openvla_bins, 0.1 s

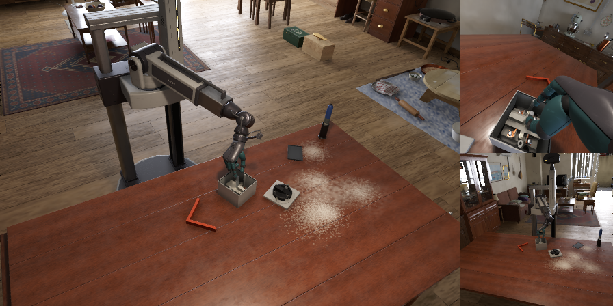R 37 84 1461, 20 86 46, -71 45 -54, 11, tips 15 26 121, 15 69 123, 6 36 87, -9 31 78, -18 32 71. Base. Camera 1919, 3 -75 -66

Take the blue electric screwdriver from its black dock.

128 128 127 128 128 128 29 128 128 128 128 128 128 128 128 128 128 128 128 128 128 128 128 128 128
